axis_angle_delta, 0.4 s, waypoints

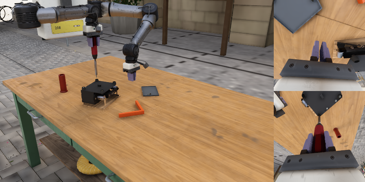R 379 33 1078, -1 0 -100, 4 -100 0, 30. L 470 221 858, 1 1 -100, 23 -97 0, 8. Base. Camera 1633 -539 1363, -76 52 -39, 57 82 -2

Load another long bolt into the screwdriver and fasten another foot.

right position: -0.1 0.1 -0.8; gripper: 0.0
left position: 0.0 0.0 0.0; gripper: 0.9
base: 0.0 0.0 0.0
